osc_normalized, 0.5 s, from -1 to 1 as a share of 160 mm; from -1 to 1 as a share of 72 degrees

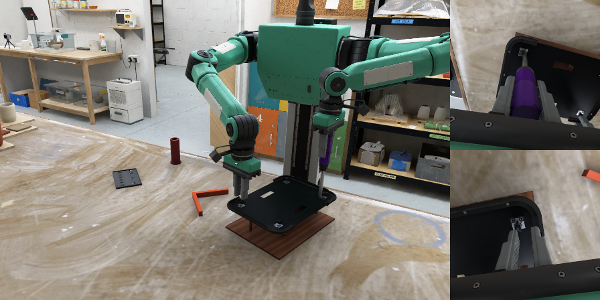R 688 66 116, 0 0 -100, -28 -96 0, 18. L 524 260 236, 1 0 -100, 98 -19 1, 29. Base. Camera 1539 510 650, -80 -47 -38, -51 86 1

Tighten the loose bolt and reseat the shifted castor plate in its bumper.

[-0.108, -0.539, 0.004, 0.013, 0.031, -0.048, 0.82, -0.007, -0.003, -0.013, 0.000, 0.000, 0.000, 0.66, 0.000, 0.000, 0.000]
